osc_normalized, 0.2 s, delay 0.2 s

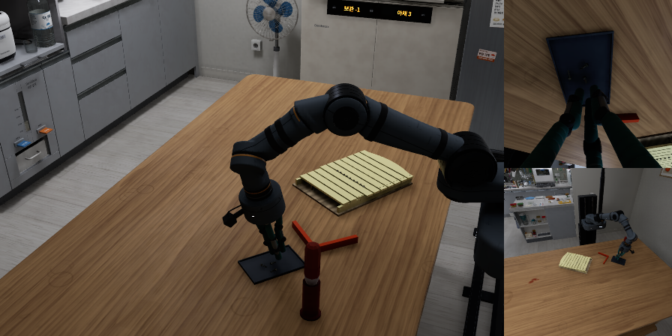R 607 137 39, -15 -22 -97, 99 -9 -13, 14. Base. Camera 192 1249 945, 34 -80 -49, -92 -39 -2

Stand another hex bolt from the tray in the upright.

[0.012, 0.015, -0.041, 0.000, 0.000, 0.000, 0.78, 0.000, 0.000, 0.000]
